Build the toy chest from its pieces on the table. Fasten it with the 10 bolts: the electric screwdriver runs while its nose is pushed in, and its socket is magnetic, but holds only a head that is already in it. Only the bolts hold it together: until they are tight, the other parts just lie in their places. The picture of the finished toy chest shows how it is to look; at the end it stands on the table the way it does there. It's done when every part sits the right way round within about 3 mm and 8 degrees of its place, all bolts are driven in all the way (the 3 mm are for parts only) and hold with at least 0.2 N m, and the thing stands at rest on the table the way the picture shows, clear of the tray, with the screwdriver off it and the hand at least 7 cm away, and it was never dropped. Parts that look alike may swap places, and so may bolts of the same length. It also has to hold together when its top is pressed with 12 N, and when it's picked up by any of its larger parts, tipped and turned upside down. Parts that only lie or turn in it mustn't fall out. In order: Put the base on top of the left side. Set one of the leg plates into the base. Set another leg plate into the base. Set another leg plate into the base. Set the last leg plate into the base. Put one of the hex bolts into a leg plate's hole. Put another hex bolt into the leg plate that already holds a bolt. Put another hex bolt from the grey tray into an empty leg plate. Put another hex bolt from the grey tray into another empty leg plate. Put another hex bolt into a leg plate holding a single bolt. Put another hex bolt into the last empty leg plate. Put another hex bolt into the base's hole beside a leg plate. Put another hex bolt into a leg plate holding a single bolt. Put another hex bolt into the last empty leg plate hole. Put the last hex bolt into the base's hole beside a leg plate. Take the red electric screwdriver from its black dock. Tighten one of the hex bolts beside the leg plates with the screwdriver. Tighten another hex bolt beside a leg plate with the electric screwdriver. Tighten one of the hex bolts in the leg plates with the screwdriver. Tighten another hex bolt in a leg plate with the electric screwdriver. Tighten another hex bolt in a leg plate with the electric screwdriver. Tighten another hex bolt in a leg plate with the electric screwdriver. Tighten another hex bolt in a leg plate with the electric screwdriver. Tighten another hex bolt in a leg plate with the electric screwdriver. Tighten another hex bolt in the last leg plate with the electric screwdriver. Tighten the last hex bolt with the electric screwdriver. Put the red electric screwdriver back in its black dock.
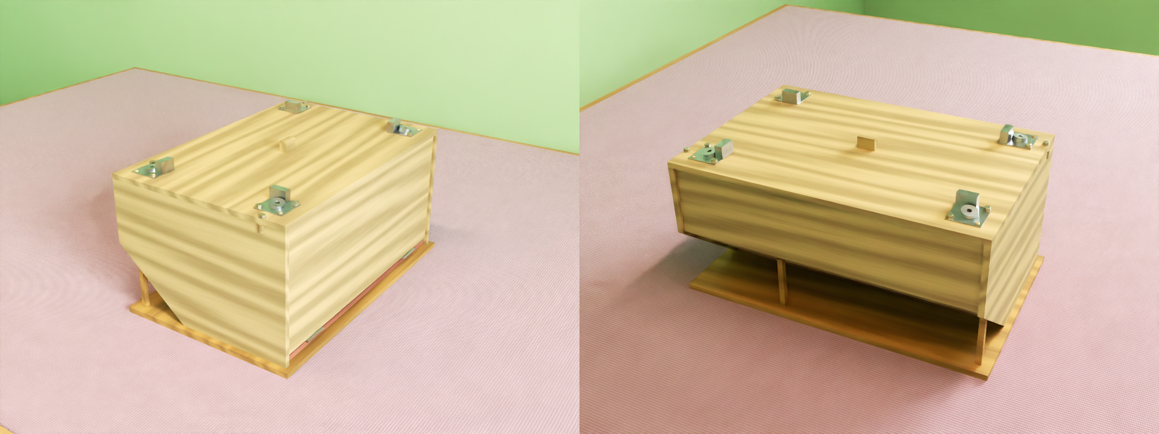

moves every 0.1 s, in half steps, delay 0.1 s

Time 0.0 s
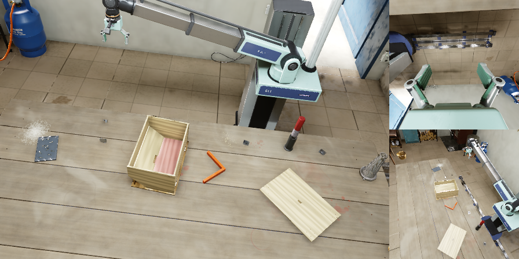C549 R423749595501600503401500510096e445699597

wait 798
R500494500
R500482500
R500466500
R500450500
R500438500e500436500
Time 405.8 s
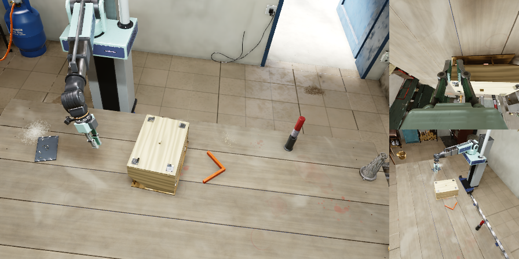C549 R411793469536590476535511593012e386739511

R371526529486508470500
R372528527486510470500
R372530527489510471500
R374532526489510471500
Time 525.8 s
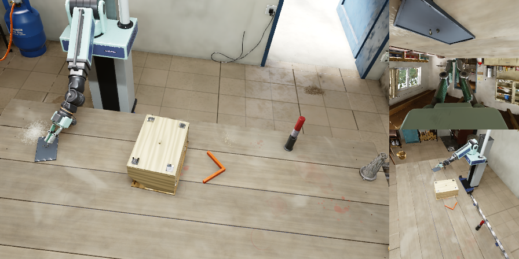C549 R354815491455554429586506449006e380775555

R609426464529498482500
R615434462529498482500
R619440459532498482500
R618448462532498482500
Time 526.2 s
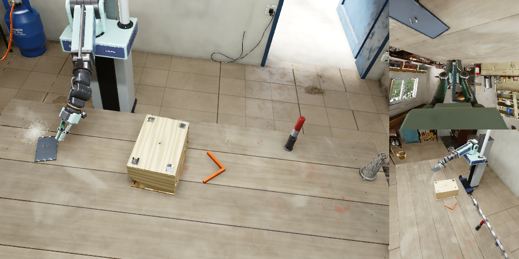C549 R372803485461569439587506451006e391758545

R619452459532498482500
R619456457530498483500
R621458453530500483500
R622462454530500483500
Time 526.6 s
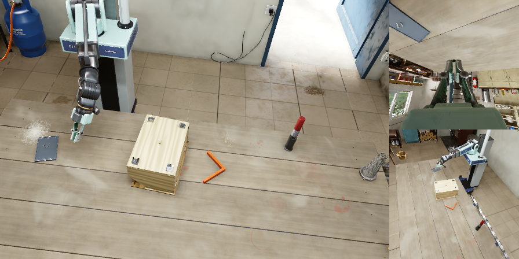C549 R395794477470584455588506453006e407742526

R623466456530500483500
R623468459530500483500
R625472458530500483500
R626474456532500482500
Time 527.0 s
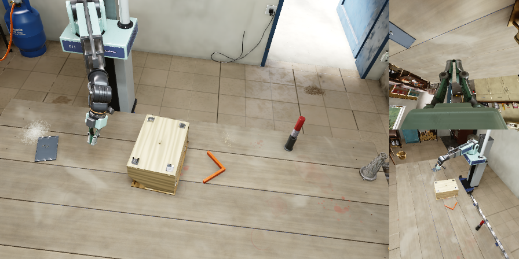C549 R416788470479593470589505454006e421733510

R627478454532500482500
R628478453532500482500
R628480453530500483500
R628480453529500482500
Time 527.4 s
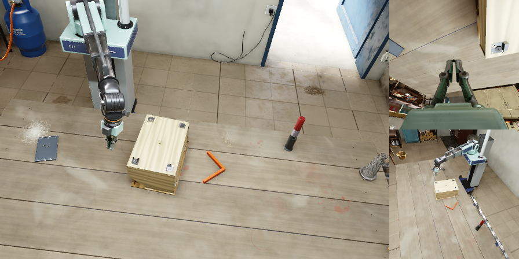C549 R435785463487598485589505455006e432729496

R628482453529500482500
R629486454532500482500
R631490453532500482500
R628496453532498482500
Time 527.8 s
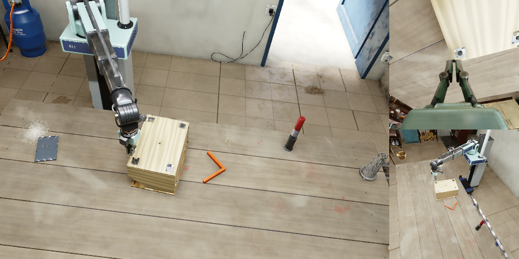C549 R457782455497600503589504455006e447725478

R627504454530498483500
R625512455530500483500
R616524459526500484500
R600536465519500489500
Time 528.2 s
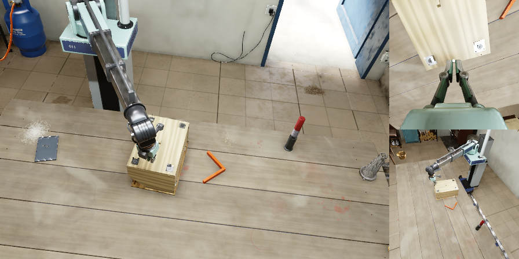C549 R481784447508597522590503456005e466728455

R573542475511500492500
R543542484
R520536493
R507528500
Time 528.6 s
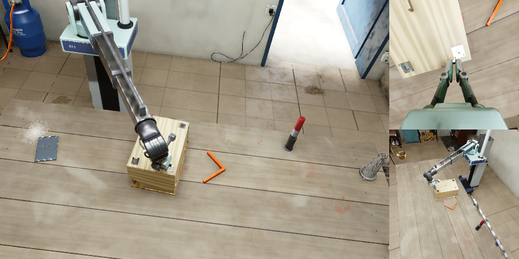C549 R490790443511596527590502457005e473733449

R501518502
R500514503
hold
hold
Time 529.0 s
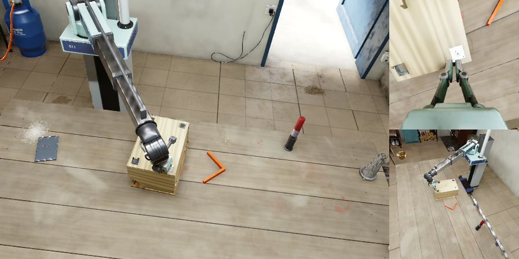C549 R491793444511596527590502457005e474737449

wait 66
R502502499
R502504499
R502506499
hold
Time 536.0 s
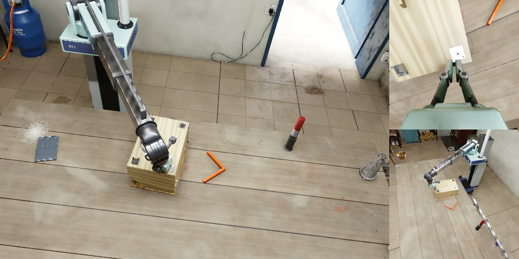C549 R491794443511596527590502457005e474738449

hold
hold
R499502498
hold
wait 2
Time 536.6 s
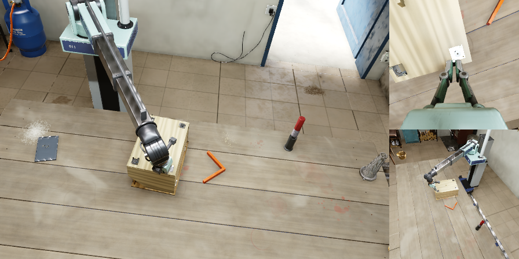C549 R491794443511596527590502457005e474738449

R500502500
R500506500
hold
hold
hold
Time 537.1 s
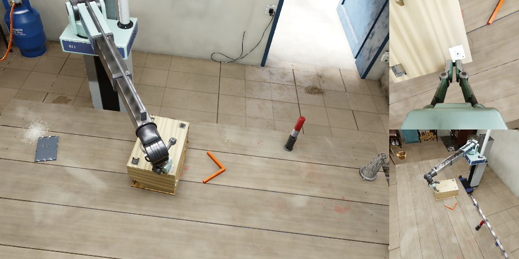C549 R491795443511596527590502457005e474739448

hold
hold
hold
hold
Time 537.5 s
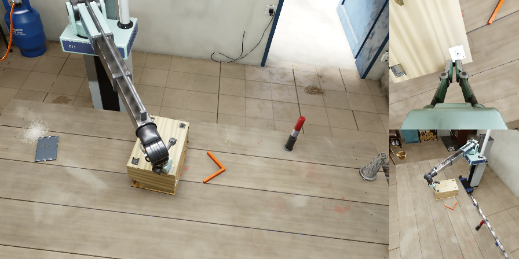C549 R491795443511596527590502457005e474739448

hold
hold
hold
hold
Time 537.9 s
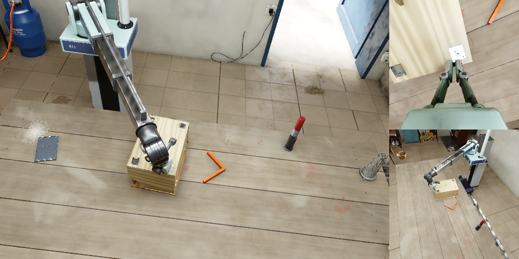C549 R491795443511596527590502457005e474739448

hold
hold
hold
hold
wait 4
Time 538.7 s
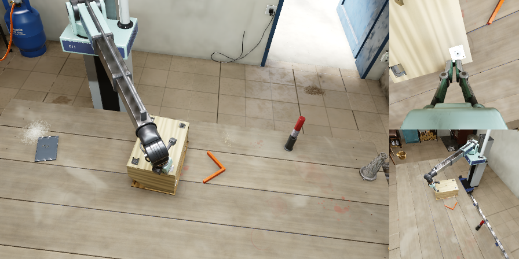C549 R491795443511596527590502457005e474739448

hold
hold
hold
hold
hold
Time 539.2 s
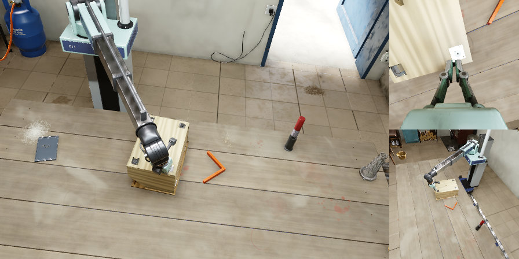C549 R491795443511596527590502457005e474739448

hold
hold
hold
hold
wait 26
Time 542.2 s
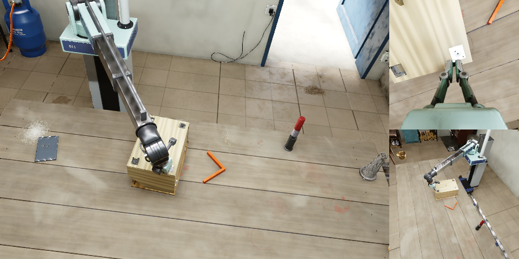C549 R491795443511596527590502457005e474739448

hold
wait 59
R500500500502500499514
R500500500502500499511
hold
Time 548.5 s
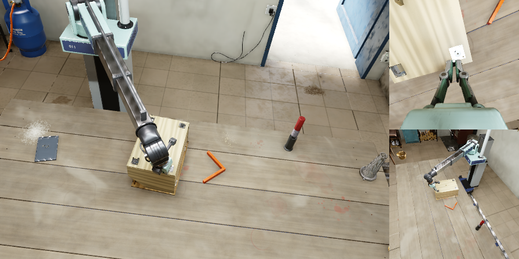C549 R491795443511596527590501457016e473739448

hold
R498494501
R498476501
R485458506497500502500
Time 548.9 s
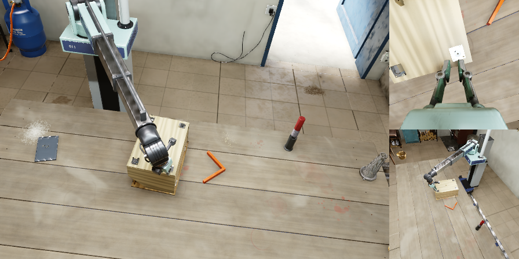C549 R491795443512595527590501457017e473739448

R452452519492502506500
R417458532485504510503
R391470541479506515500
R381482543476508517496
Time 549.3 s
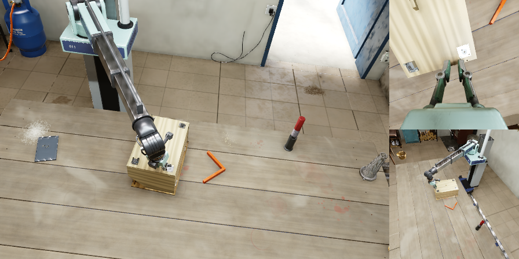C549 R482787447508597522589502455017e465730457

R377494544472508520500
R377502544472508520492
R378508546472508523500
R377514548472508523500
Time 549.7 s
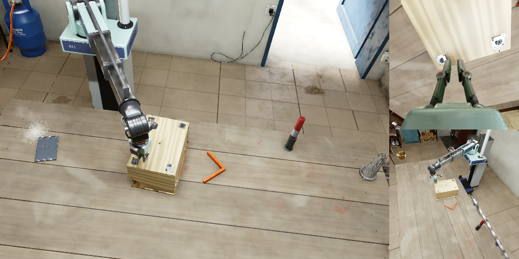C549 R462786454498600507587505451012e451729474

R376516550472508523500
R374518551472508520500
R373520549472508520500
R373522546471510521500
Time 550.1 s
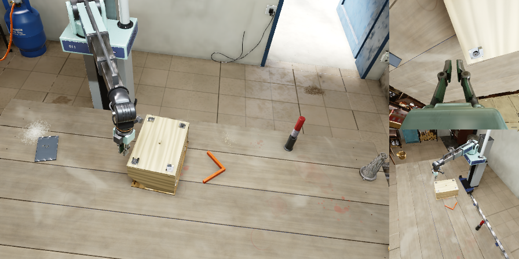C549 R440789462486599491584507445011e438732491

R375524545471510521500
R379524544471508521500
R381526546474508521500
R379526544474508521500
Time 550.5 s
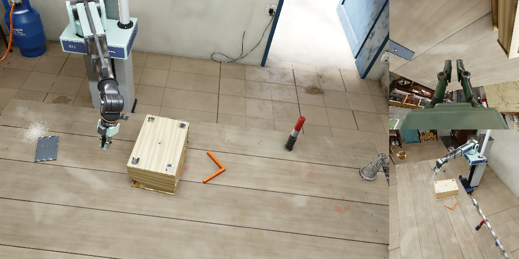C549 R422792469475594478580507440011e428736504

R379528544472508523500
R378530543471508521500
R375534542471508521500
R377536544472508520500
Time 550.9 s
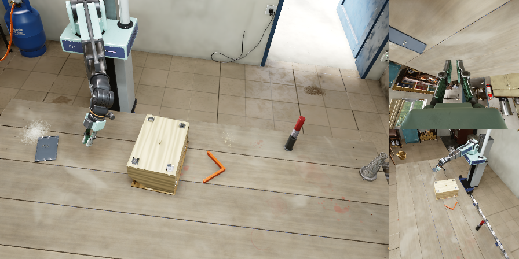C549 R401797477462586465576507436011e416744520

R379538544472508520500
R382540545471508521500
R382544545471510521500
R383548547471510521500
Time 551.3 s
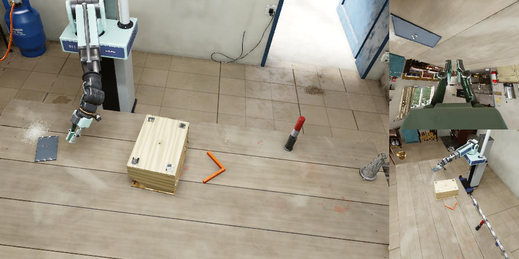C549 R378804485450572452572504431011e401757537

R385552545472510520500
R389558545474508521500
R396566540474508521500
R410572535476508517500
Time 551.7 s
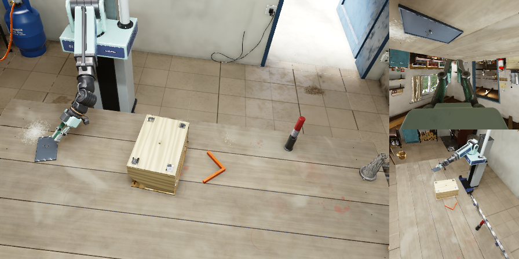C549 R359813493439557444568501427011e390771548

R430574526482506513500
R451568518489504508500
R473558510
R486544505
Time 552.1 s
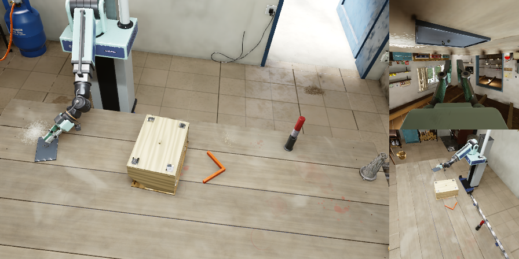C549 R348823497434547441566499425011e385783552

R495530503
R498520501
R501512502
R500508500
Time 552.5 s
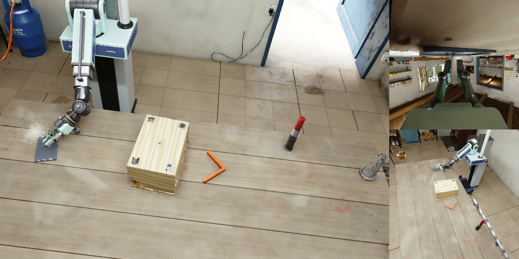C549 R346830498433545441566499425011e384788552

hold
R500502500
hold
hold
hold
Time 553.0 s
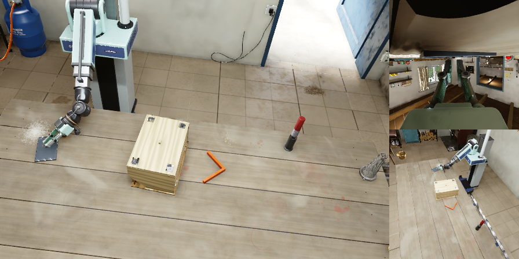C549 R346831498433546441566499425011e384789552

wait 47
R500502500
R500506500500498500500
R501510502
R501510502
R501510502
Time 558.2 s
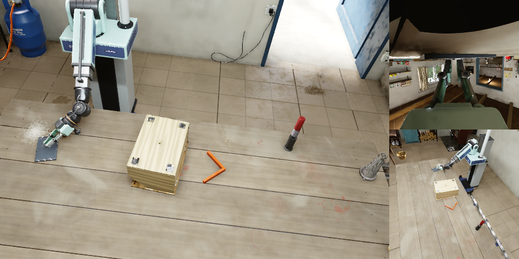C549 R346832498434546440566499425011e384790552

R502508499
R500506500
R500504500
R500504500500500500489
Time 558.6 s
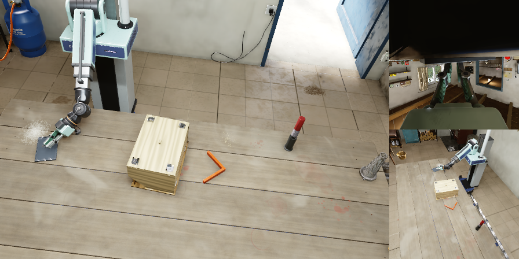C549 R346833498434546440566499425011e384791552

hold
hold
hold
hold
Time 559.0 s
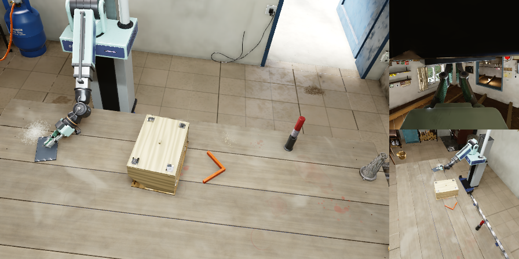C549 R346833498434545440567499425006e384791552

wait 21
R500488500499500498500
R501468502
R512438503497508492500
R531414505495516486500
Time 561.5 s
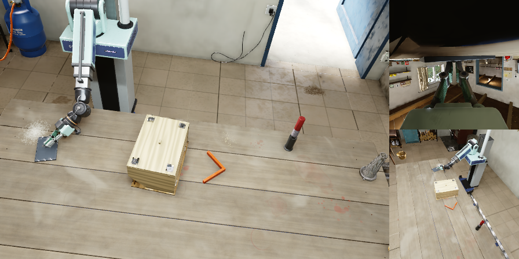C549 R346831498434545440566498425006e384790553

R555402508491526477500
R575404513488534469500
R594412519486540466500
R607422519486542463500
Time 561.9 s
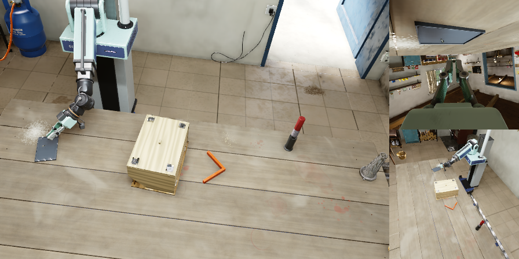C549 R356814500432552448553485416006e394771551

R619430518486544463500
R625434516485544462500
R629440516485544462500
R629446516485544462500
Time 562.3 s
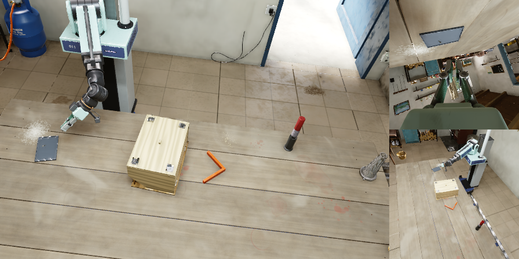C549 R376803503433562460525469408006e409757548

R631452515486544463500
R634456512486544463500
R634458512486544463500
R634462515485544462500
